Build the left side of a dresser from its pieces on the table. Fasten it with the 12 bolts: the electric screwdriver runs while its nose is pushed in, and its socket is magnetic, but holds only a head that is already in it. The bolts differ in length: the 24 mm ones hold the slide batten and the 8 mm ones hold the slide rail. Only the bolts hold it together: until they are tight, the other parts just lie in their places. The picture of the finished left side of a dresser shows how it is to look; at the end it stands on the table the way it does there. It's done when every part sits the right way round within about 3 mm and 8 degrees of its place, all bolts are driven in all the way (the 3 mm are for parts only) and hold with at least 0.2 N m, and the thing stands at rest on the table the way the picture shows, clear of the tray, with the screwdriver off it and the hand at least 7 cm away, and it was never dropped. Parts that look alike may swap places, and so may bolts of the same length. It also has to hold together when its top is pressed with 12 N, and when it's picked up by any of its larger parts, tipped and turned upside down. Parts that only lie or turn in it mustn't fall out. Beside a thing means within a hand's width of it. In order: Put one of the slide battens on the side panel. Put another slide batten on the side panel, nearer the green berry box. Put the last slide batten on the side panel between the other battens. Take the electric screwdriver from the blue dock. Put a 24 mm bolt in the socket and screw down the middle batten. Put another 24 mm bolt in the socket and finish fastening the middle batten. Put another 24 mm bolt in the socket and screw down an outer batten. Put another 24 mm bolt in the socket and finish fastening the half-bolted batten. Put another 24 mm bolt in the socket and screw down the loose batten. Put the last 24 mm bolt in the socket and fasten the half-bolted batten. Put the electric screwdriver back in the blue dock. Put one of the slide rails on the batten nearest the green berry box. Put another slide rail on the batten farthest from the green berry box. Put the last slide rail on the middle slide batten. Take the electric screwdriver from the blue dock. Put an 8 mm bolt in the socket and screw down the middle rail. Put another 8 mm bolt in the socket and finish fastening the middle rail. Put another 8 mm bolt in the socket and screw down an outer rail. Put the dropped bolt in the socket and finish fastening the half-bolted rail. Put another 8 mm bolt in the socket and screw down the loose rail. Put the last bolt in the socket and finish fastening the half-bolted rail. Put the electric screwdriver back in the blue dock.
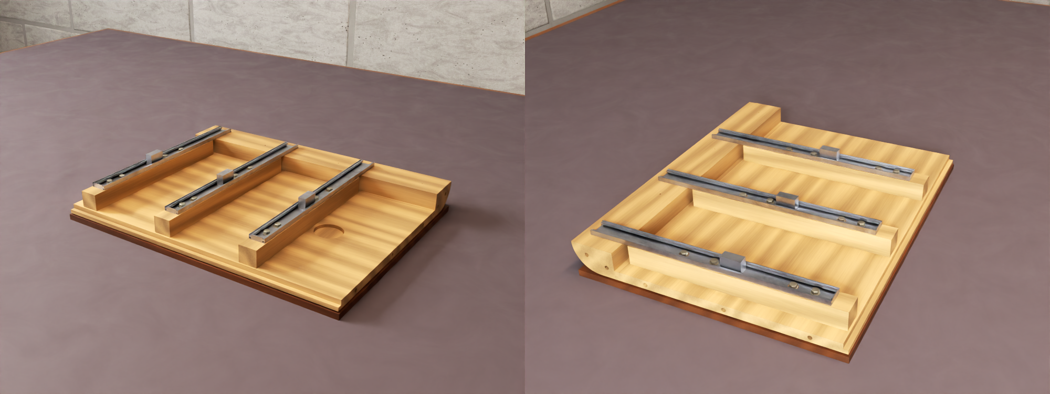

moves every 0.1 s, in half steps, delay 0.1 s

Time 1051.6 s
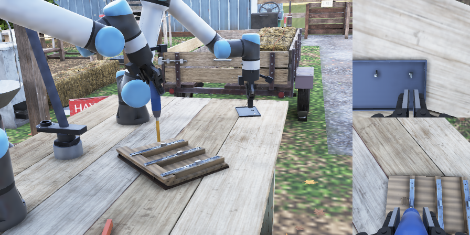C517 R477577564535591523556500417031 L575624668500600500496500400006

L508530499
L504518500
L502510500
L500506498
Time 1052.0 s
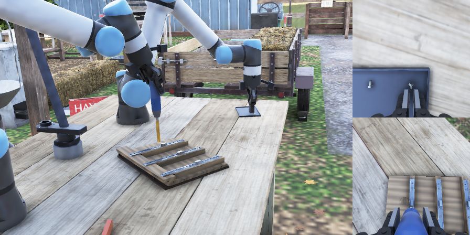C517 R477577564535591523556500417031 L576629668500600500496500400006

L500504498
L500506500
L500506500
L500506500
